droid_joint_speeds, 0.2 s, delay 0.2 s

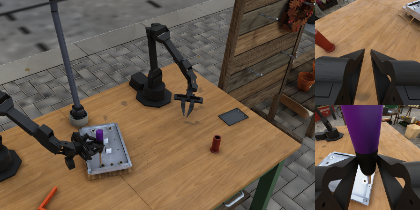R joints 27 6 110 82 52 72, 398 -116 972, 9 92 -37, 100 -9 1, 31. L joints -12 -11 139 70 47 66, 397 400 883, 52 -59 -62, -78 -62 -5, 12. Camera 1455 -764 2194, -58 52 -63, 63 77 7

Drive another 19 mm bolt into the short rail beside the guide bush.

[0.00, 0.01, 0.02, 0.02, 0.00, -0.02, 0.68, -0.23, 0.03, -0.19, -0.66, -0.26, 0.74, 0.82]
